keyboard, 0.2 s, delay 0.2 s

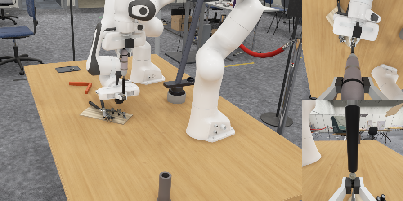R -107 650 1485, 41 2 -91, -91 0 -41, 4. L -103 439 1476, -1 100 2, 83 0 56, 32. Camera 1522, 1 41 91, 100 -4 0

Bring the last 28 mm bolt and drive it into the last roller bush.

R> x3 L> f4 x32
